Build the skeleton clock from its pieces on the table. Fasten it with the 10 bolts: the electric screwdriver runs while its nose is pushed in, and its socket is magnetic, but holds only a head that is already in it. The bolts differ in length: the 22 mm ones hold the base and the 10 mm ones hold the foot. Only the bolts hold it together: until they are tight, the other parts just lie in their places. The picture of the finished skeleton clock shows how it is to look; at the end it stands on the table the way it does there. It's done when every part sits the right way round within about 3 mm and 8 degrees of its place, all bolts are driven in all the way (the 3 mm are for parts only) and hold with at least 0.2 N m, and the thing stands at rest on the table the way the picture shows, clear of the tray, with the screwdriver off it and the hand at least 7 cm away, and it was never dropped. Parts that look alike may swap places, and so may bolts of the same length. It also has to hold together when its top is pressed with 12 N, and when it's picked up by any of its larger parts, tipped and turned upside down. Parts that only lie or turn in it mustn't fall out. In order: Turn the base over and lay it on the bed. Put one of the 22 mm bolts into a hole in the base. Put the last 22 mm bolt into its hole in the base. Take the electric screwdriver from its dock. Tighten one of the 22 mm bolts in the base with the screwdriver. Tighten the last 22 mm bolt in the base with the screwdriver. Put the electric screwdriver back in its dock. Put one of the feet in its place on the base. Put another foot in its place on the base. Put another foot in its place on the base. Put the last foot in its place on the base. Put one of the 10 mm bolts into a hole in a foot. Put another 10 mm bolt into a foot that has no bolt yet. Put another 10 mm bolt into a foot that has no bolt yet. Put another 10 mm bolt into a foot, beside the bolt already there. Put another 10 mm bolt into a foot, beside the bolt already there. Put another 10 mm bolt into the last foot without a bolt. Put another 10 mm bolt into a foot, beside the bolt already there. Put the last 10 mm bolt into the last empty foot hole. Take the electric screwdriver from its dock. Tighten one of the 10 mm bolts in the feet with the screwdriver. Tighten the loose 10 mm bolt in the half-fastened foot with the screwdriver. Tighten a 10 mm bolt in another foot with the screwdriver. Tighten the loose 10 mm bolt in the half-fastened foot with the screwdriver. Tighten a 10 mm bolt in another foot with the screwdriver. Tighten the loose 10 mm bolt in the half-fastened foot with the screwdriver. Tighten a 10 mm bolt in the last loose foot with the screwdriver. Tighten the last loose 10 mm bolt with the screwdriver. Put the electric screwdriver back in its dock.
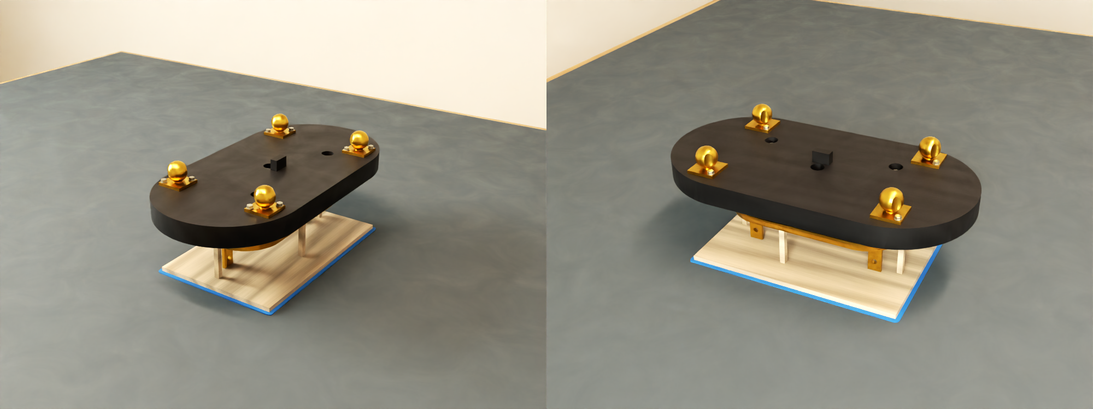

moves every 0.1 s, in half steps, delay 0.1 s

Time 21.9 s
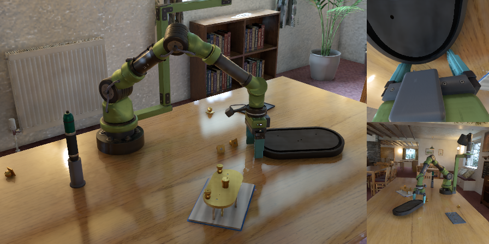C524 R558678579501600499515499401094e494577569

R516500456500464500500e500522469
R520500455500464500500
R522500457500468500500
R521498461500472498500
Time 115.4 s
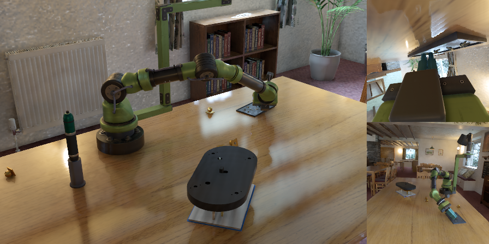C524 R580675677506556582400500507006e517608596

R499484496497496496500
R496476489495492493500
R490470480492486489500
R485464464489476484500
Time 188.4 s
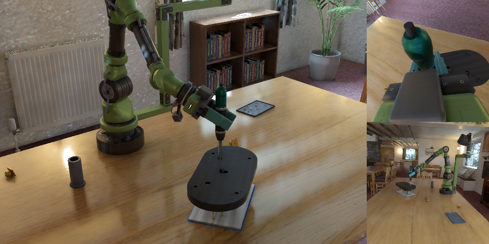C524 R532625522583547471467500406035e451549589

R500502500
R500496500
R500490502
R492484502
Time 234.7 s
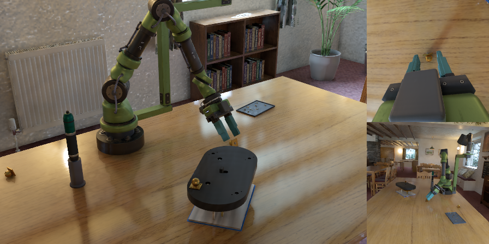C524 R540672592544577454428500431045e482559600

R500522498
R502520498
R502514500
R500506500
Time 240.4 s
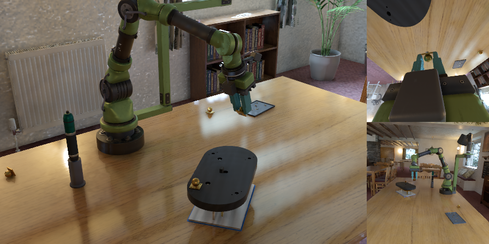C524 R543629552526594524430502572027e463554575

R502502457519548470500
R502508459514550469500
R504510458512550469500
R504514456510548468500
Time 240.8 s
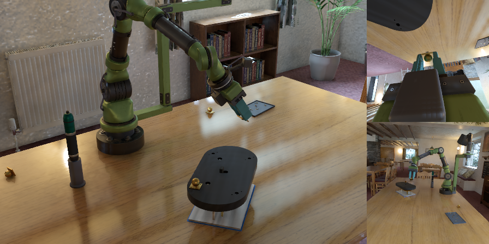C524 R543629542555581521462502592027e456553575

R504522456506548466500
R503526463503542471500
R502526469500534478500e486504478
R503524473500530480500
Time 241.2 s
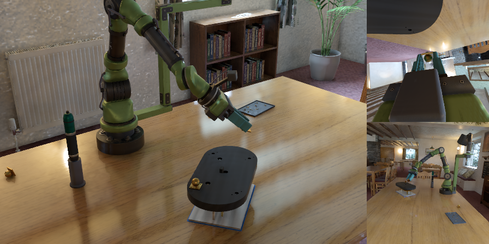C524 R544634533576565502496502600027e453552575

R501526473500528480500
R501530475498526480500e519510480
R504532477497526482500
R504534479497524484500e538514485
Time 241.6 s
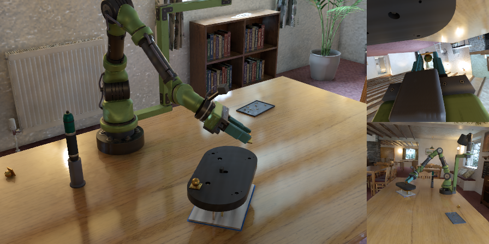C524 R545640528584553485517501599027e453554569

R501534482498520488500
R500528490497512493500
R499520494
R500514498
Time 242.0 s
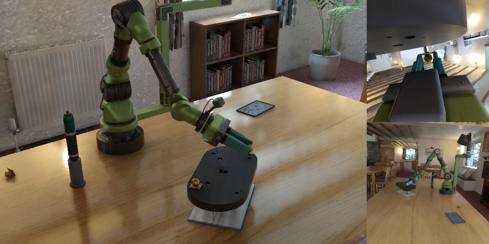C524 R545647525585544472531500595027e460558565

R500508500
hold
hold
hold
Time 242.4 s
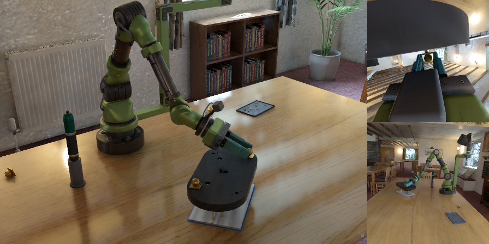C524 R545649525585544472531500595027e461559564

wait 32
R502502498
R502502498500500498500
R502504498
R501506496
R502504498
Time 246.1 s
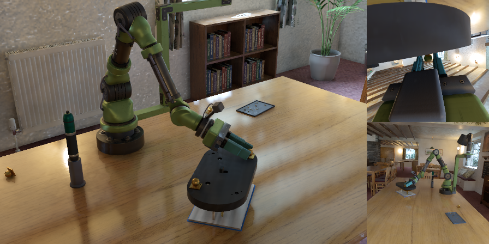C524 R545650524586543472531500595027e462559563

hold
R500502500
hold
hold
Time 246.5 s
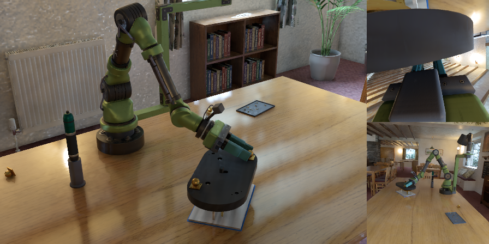C524 R545651524586543472531500595027e462560562

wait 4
R500500500502500500515
R500500500502500500509
hold
hold
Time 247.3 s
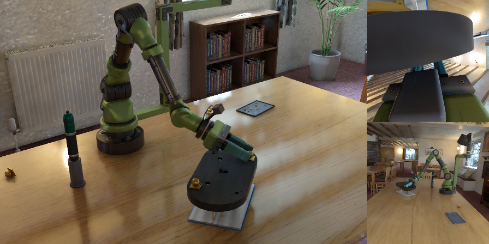C524 R546651524586544473531499595037e462560562

hold
hold
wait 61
R500498500
R500496500
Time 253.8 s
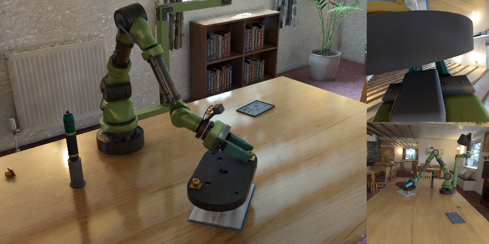C524 R546651524586544473531499595036e462560562

R500490500
R500486502
R499480506500498500500
R498476511498494502509
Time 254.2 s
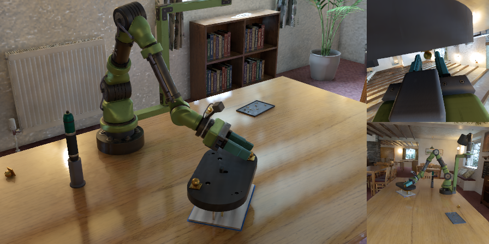C524 R546649524586543473531499595036e461559564

R497472525501486504500
R494472544501478506500
R492474563502468508500
R489476582502458510500
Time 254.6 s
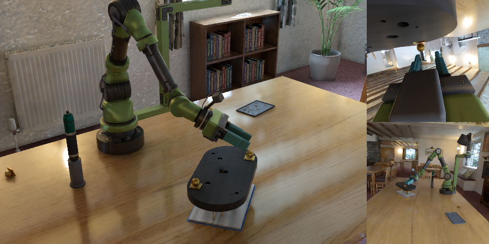C524 R545643530587546481521500598036e456555569

R486480596501450514500
R484486607499444516500
R482492609497444515500
R480496610497444515500
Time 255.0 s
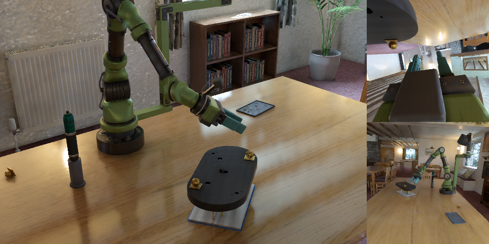C524 R541639550583555512485501599045e451552576

R483502611497442515500
R484508607495442515500
R484512607492442514500
R484514609492444512500
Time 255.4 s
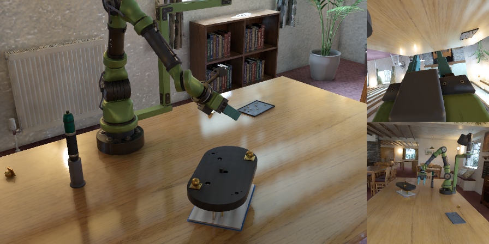C524 R537639573565565541446501584045e452550581

R484514607490444510500
R484514605489446508500
R484518605489448508500
R483520601489448506500
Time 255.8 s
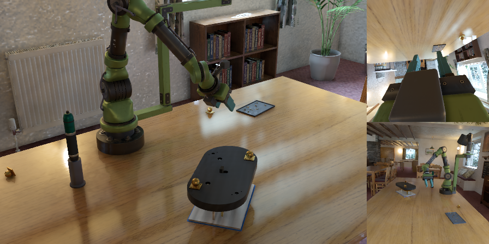C524 R534643596538573557416501555045e455551582

R484520599487448505500
R486522596487450505500
R486526594486452503500
R485530592488452502500
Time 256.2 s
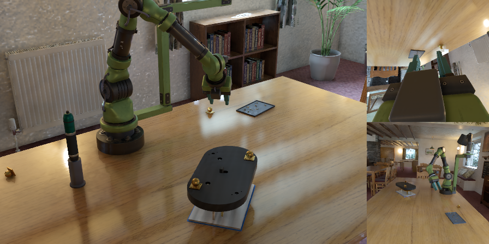C524 R530647618511580559402500518045e463553582

R485534592488452500500
R484536589487454498500
R486540586487454496500
R486544584489456496500
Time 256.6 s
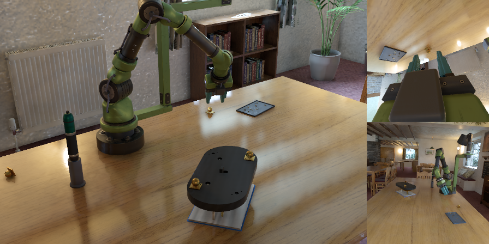C524 R527655639490585551402500481045e476558585

R485546582491458496500
R486544578491460496500
R490538567491466496500e548536546
R494532554493472495500
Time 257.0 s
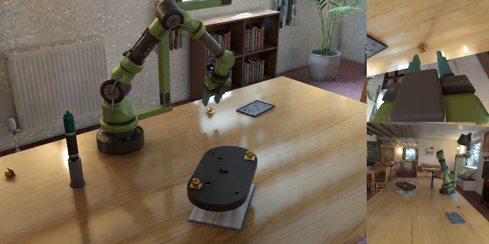C524 R524663655479589540411500454045e490565595

R497524539495480497500
R499516527497488496500
R499508515500494498500
hold
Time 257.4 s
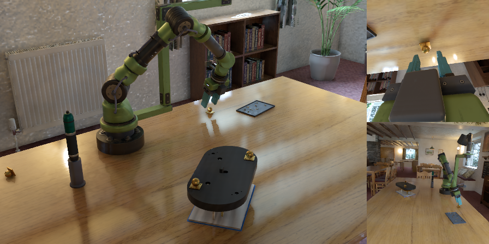C524 R523670666475592531422500437045e496571602

hold
R500500500
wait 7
R500502500
R500508502
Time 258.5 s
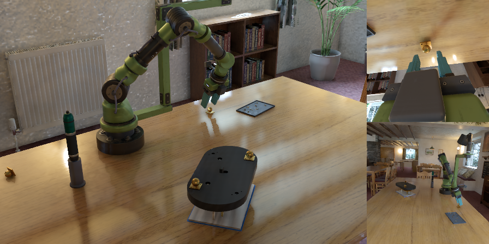C524 R523670667474592531423500436045e497571602

R500514502
R500518500
R500518500
R500514500
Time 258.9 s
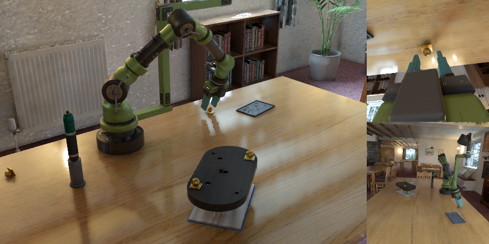C524 R523674667474592531423500436045e498573603

R502510500
R502508500
hold
hold
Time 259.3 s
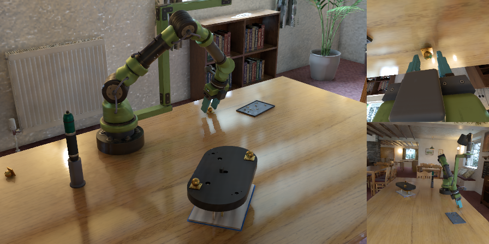C524 R523676667474592531423500436045e499574603

R500500500500500500460
R500500500500500500460
R500500500500500500460
R500500500500500500460
hold
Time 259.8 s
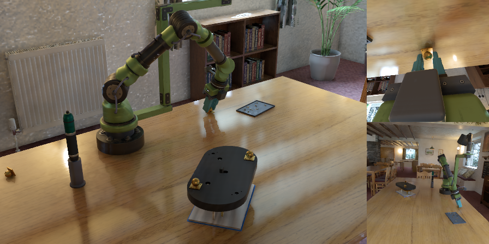C524 R523676667474592531423500436021e499574603

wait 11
R500498500
R500496502
R498492500
R497486496
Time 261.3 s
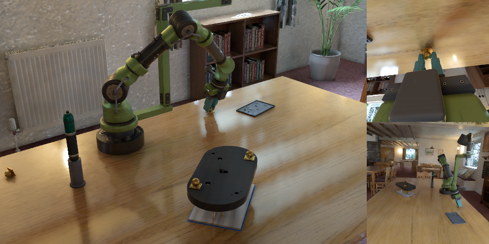C524 R523675667474592531423500436020e499574603

R498480488500498500500
R499474476500496500500
R498470458500494500500
R497466442500492500500
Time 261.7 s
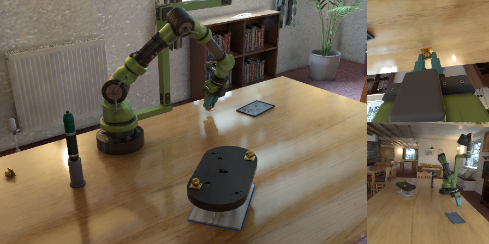C524 R523671664474592530424500435020e496571601

R496464427500492502500
R498466413500490502500
R496470405500488500500
R494472403500488500500
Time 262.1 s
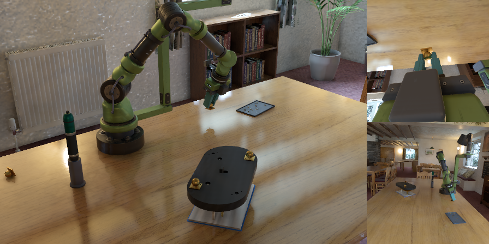C524 R522664649472592529428500430020e490565593

R494472403498488502500
R496474403498488502500
R497474401500488500500
R497474399500486500500
